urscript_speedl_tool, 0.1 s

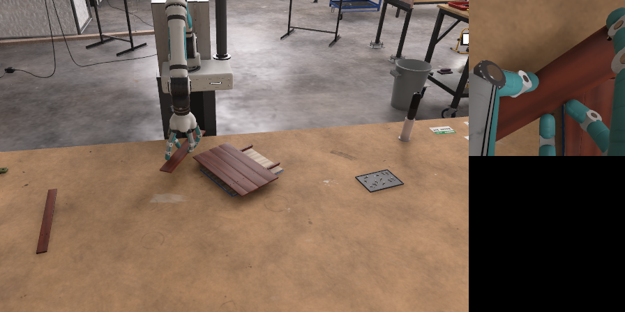R -192 774 1211, 0 100 0, 94 0 -33, 41, tips 0 -28 145, 89 -29 145, 17 24 145, -17 24 145, -89 -29 145. Base. Camera 864, 0 56 83, 100 0 0

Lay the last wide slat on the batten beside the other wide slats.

speedl(in_tool([0.065, 0.223, 0.001, 0.00, 0.01, -0.79]), a=5)
rq_move(213)
set_thumb([0.000, 0.000, 0.000])
set_index([0.000, 0.000, 0.000])
set_middle([0.000, 0.000, 0.000])
set_ring([0.000, 0.000, 0.000])
set_little([0.000, 0.000, 0.000])
set_base([0.000, 0.000, 0.00])
